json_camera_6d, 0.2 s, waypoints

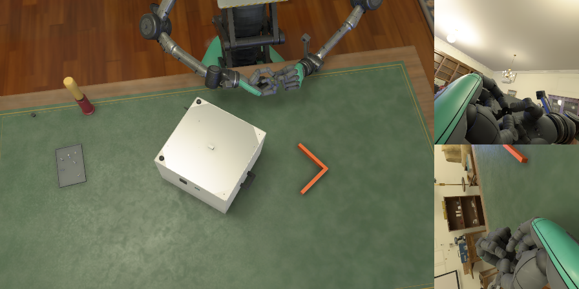R 207 -240 1327, 87 -49 -8, 48 78 41, 4, tips 18 34 106, 18 61 107, 7 44 68, -10 41 61, -22 40 55. L 191 -231 1329, -96 27 -7, -18 -39 91, 4, tips 18 -33 106, 19 -59 108, 7 -44 69, -10 -41 61, -21 -40 55. Base. Camera 1296, 0 -36 -93
{"right": {"position": [0.207, -0.240, 1.327], "rotation": [0.143, 0.390, -0.910, 0.478, 0.778, 0.409], "gripper": 0.004, "thumb": [0.018, 0.034, 0.106], "index": [0.018, 0.061, 0.107], "middle": [0.007, 0.044, 0.068], "ring": [-0.010, 0.041, 0.061], "little": [-0.022, 0.040, 0.055]}, "left": {"position": [0.191, -0.231, 1.329], "rotation": [-0.219, -0.881, -0.419, -0.176, -0.387, 0.905], "gripper": 0.004, "thumb": [0.018, -0.033, 0.106], "index": [0.019, -0.059, 0.108], "middle": [0.007, -0.044, 0.069], "ring": [-0.010, -0.041, 0.061], "little": [-0.021, -0.040, 0.055]}, "base": [0.000, 0.000, 0.000]}

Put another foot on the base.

{"right": {"position": [0.207, -0.240, 1.327], "rotation": [0.143, 0.390, -0.910, 0.478, 0.777, 0.409], "gripper": 0.005, "thumb": [0.018, 0.033, 0.106], "index": [0.018, 0.062, 0.107], "middle": [0.007, 0.044, 0.068], "ring": [-0.010, 0.041, 0.061], "little": [-0.021, 0.039, 0.056]}, "left": {"position": [0.191, -0.231, 1.329], "rotation": [-0.219, -0.881, -0.419, -0.176, -0.387, 0.905], "gripper": 0.001, "thumb": [0.018, -0.033, 0.105], "index": [0.019, -0.056, 0.107], "middle": [0.007, -0.044, 0.069], "ring": [-0.010, -0.041, 0.061], "little": [-0.021, -0.040, 0.056]}, "base": [0.000, 0.000, 0.000]}
